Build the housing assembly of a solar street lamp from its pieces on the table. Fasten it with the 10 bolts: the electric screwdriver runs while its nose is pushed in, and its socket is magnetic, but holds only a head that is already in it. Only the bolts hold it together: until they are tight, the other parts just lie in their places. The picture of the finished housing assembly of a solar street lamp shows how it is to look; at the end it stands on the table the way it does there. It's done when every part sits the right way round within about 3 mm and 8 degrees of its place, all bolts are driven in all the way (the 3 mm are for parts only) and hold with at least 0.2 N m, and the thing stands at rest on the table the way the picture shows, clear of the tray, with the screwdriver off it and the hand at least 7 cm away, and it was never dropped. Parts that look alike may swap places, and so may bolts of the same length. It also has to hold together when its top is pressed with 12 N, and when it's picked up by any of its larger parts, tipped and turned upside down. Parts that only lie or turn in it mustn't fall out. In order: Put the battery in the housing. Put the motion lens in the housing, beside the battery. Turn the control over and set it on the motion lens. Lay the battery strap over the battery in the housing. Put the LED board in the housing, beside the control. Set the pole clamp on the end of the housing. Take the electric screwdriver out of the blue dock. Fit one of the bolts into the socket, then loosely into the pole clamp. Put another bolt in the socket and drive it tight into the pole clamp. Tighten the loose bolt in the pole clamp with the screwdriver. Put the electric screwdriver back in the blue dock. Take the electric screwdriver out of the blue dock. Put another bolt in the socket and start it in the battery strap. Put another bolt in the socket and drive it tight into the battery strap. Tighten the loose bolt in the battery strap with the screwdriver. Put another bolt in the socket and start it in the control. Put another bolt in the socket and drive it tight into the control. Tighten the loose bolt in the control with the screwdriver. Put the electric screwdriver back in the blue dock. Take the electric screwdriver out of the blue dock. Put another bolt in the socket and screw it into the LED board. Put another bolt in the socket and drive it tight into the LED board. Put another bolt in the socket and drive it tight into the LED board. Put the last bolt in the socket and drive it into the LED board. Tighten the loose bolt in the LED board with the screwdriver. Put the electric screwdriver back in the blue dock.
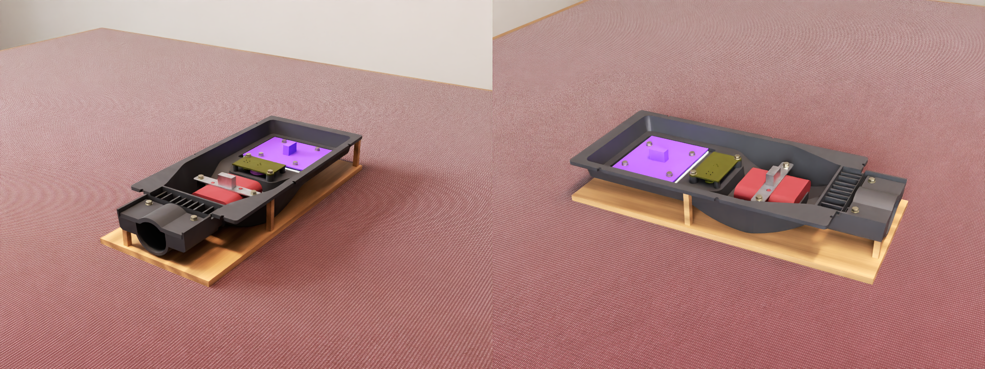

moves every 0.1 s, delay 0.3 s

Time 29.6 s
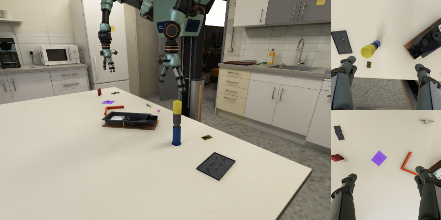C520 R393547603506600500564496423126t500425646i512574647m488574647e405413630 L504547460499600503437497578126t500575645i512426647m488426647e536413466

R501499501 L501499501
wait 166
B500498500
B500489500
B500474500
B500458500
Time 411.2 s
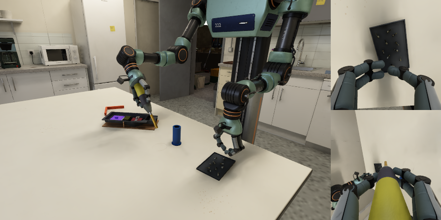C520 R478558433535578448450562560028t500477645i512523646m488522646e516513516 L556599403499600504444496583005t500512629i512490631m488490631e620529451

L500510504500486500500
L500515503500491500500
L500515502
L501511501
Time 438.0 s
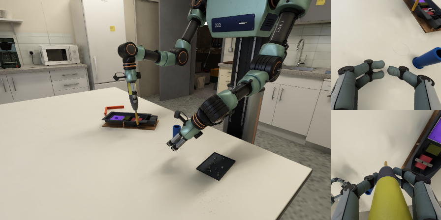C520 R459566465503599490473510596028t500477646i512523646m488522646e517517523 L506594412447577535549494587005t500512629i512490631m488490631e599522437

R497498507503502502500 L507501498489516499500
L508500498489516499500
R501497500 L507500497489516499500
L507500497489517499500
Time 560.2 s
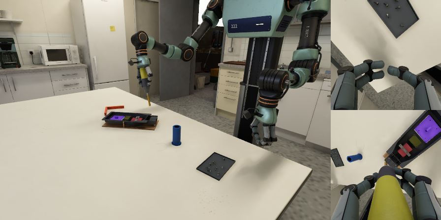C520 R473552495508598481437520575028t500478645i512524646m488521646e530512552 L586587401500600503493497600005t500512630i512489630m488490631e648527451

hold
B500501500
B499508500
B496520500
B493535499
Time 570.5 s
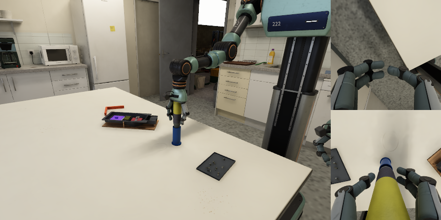C520 R512583444491600499436495577046t500468646i512532647m488531646e576508496 L624587369500600503494497600005t500512630i512489630m488490631e686527418

Rt500506500i500495500m500495500
Rt500501500i500495500m500495500
Ri500495500m500495500
Rt500505498i500498499m500498499
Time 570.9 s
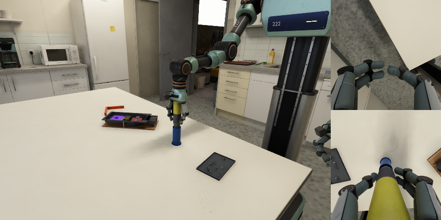C520 R512583444491600499436495577034t500474646i512526647m488525646e576508496 L624587369500600503494497600005t500512630i512489630m488490631e686527418

Rt500516495i500492498m500492498
Rt500525491i500486495m500485495
Rt500526489i500482494m500482494
Ri500481493m500481493
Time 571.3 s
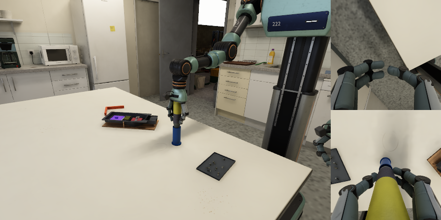C520 R512583444491600499436495577031t500475646i512523647m488523647e576508496 L624587369500600503494497600005t500512630i512489630m488490631e686527418

hold
hold
hold
hold
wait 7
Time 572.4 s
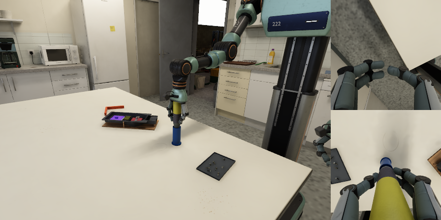C520 R512583444491600499436495577028t500477645i512523646m488523646e576508496 L624587369500600503494497600005t500512630i512489630m488490631e686527418

hold
hold
hold
Rt500524490
Rm500481493
hold
hold
hold
hold
hold
hold
hold
hold
hold
hold
hold
hold
hold
hold
hold
hold
Ri500481493
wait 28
Rm500480493
hold
R501489501
R501477501501500500500
R502463500
R503457499501500500500
R505454498500500500500
R507456496498499498500
R513471489494499494500
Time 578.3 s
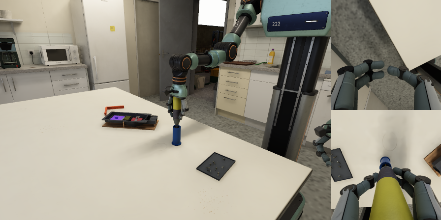C520 R512576444491600500436494577028t500477645i512523646m488523646e577509496 L623587369500600503494497600005t500512630i512489630m488490631e686527418

R521492480489499491500
R528505475485499488500
R530507474484499488500
R529503476485499488500
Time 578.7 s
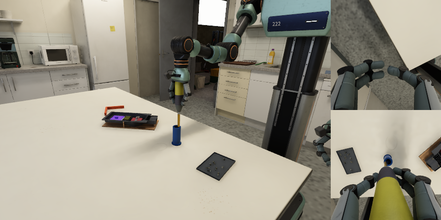C520 R515560441494600497436499577028t500477645i512523646m488523646e577509495 L624587369500600503494497600005t500512630i512489630m488490631e686527418

R529499477485500487500t500523491i500480493
R528496479485501487500
R527493479485501487500
R525491480486501488500
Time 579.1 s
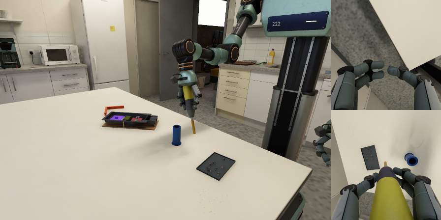C520 R525562431508597478436522574028t500478645i512523646m488523646e579511496 L623587369500600503494497600005t500512630i512489630m488490631e686527418

R522491484488501489500
R517492488490501491500
R511493493493501494500
R507495497
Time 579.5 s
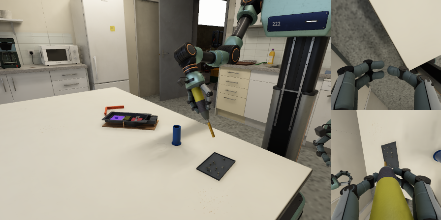C520 R538560419526586457444550566028t500477645i512523646m488523646e581513498 L624587369500600503494497600005t500512630i512489630m488490631e686527418

hold
hold
hold
hold
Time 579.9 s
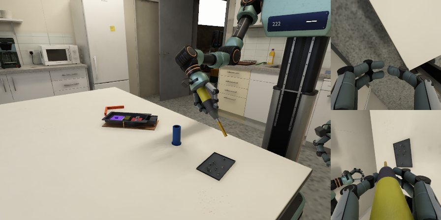C520 R543558415533579448450561561028t500478645i512523646m488523646e582514499 L624587369500600503494497600005t500512630i512489630m488490631e686527418

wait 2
B503495500
B507486500
B513474500
B518464500
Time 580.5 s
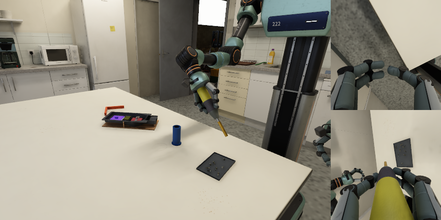C520 R543558415533579448450561561028t500478645i512523646m488523646e583514499 L623587369500600503494497600005t500512630i512489630m488490631e686527418

B523454500
B526448500
B529442500
B531439499
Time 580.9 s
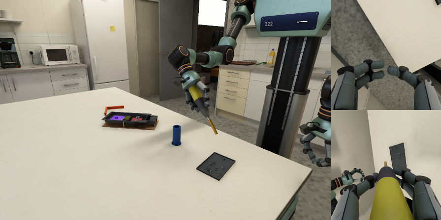C520 R532558420533579448450561561028t500478645i512523646m488523646e573514503 L613587374500600504494496600005t500512630i512489630m488490631e676527423

B531439499
B531439500
B530440500
B528445500
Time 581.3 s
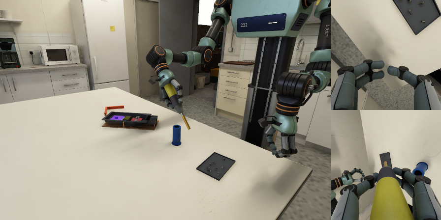C520 R508558432533579448450561561028t500478645i512523646m488523646e550514514 L588587385500600503494497600005t500512630i512489630m488490631e653527433

B524453499
B520461500
B514471500
B509481500
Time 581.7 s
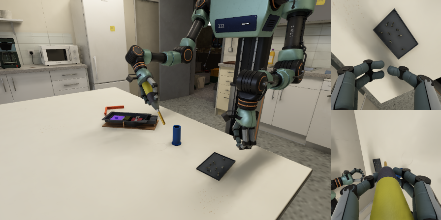C520 R485558442533579448450562561028t500478645i512523646m488523646e525514525 L566587396500600503494497600005t500512630i512489630m488490631e629527445

B505491500
hold
hold
hold
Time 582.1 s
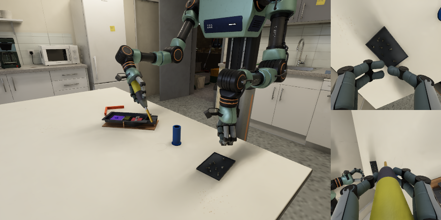C520 R472558448533578448450562561028t500478645i512523646m488523646e512514532 L552587402500600503494497600005t500512630i512489630m488490631e616527451

hold
hold
hold
hold
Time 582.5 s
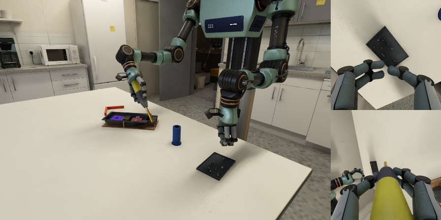C520 R473558448533579448450561561028t500478645i512523646m488523646e512514532 L553587402500600503494497600005t500512630i512489630m488490631e615527451

hold
hold
hold
hold
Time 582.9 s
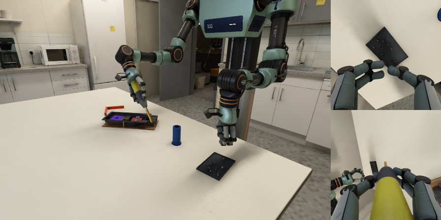C520 R472558448533579448450562561028t500478645i512523646m488523646e511514532 L552587402500600503494497600005t500512630i512489630m488490631e615527451

hold
L500499501500499500500
R501498501 L500500501500495500500
R502499501500499500500 L499501501500491500500
L498502501500486500500
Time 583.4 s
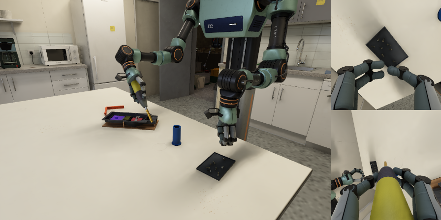C520 R472558448533579448450561561028t500478645i512523646m488523646e511514532 L552587402500600503494497600005t500512630i512489630m488490631e615527451

L497503502500482500500
L497504503500480500500
L498504503500480500500
L497504503499480500500
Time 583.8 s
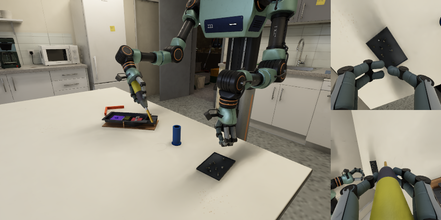C520 R472558448534579448450562561028t500478645i512523646m488523646e511514531 L551588402500600504482496598005t500512630i512489630m488490631e614527451

L497504503499480500500
L497504503500480500500
Ri500480492 L498503502500480500500
L497503503500481501500
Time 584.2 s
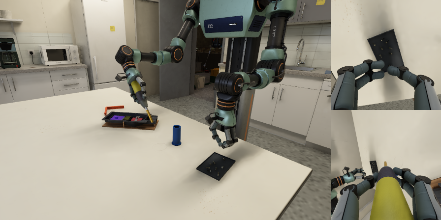C520 R472558448534579448450562561028t500478645i512523646m488523646e511514531 L550590402500600504458496591005t500512630i512489630m488490631e612527452

L498504503500480501500
L498504503500480500500
L497504503500480500500
Rm500480492 L496503503500480500500
